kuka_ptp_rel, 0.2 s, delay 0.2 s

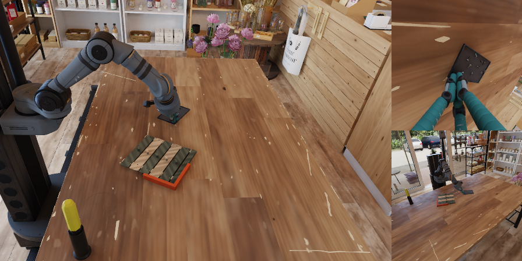R joints 37 -34 39 94 30 54 -88, 640 34 21, 18 50 -85, -66 70 27, 2. Torso joints 584. Base. Camera 624 -1090 802, 9 80 -60, 100 -6 6

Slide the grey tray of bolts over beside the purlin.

PTP_REL {A1 0.65, A2 0.66, A3 0.27, A4 -0.73, A5 -0.88, A6 1.16, A7 -0.90}
GRIP(0.0)
